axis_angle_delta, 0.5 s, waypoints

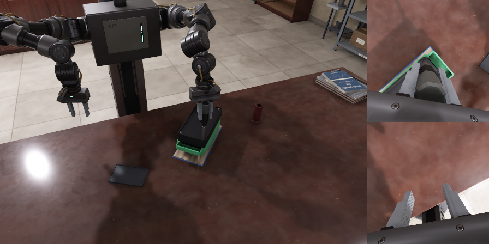R 447 -298 182, 0 0 -100, -34 -94 0, 50. L 729 170 244, 25 -4 -97, -14 -99 0, 29. Base. Camera 1493 -210 922, -72 27 -64, 35 94 0

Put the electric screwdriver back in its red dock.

right position: 0.1 0.0 0.0; rotation: -0.14 0.99 -0.05 0.1
left position: 0.1 0.0 1.5; rotation: 0.07 0.45 -0.89 0.9; gripper: 0.0
base: 0.0 0.0 0.0
